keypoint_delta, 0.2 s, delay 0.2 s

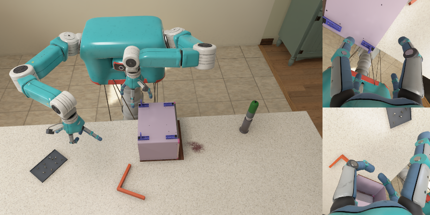R -353 875 589, 0 100 0, 21 0 98, 15, tips 0 -14 111, 96 0 109, 0 15 111, -96 0 109. L -122 831 791, 0 100 0, -16 0 -99, 121, tips 0 68 124, 67 0 124, 0 -66 124, -67 0 124. Base. Camera 1088, -1 76 65, 100 1 0

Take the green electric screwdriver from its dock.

R427552490490501511511501489t500502499i497500503m500495498r501500501 L571481496446501527556501473t500497500i497500500m500503500r503500500
